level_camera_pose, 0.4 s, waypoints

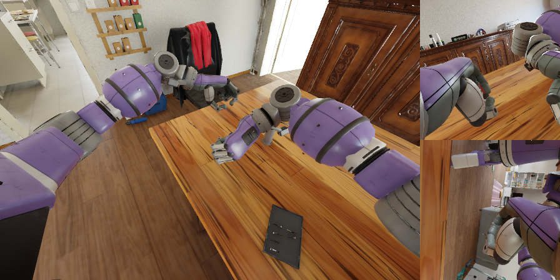R 12 362 312, -73 60 34, -38 6 -92, 0, tips 18 39 106, 19 52 108, 6 43 70, -10 41 62. L 62 307 444, 50 83 -25, -85 42 -31, 2, tips 18 -34 106, 18 -59 108, 6 -43 74, -10 -40 66. Base. Head 28 46. Camera 555, 0 72 70, 100 0 0
R503590328427560534462506408000t500500500i500500500m500500500r500500500 L516577361550583475415542469002t500500500i500500500m500500500r500500500 B500500500 E500500

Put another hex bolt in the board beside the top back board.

R502581332422543545452505412000t500501499i500498499 Lm500500499
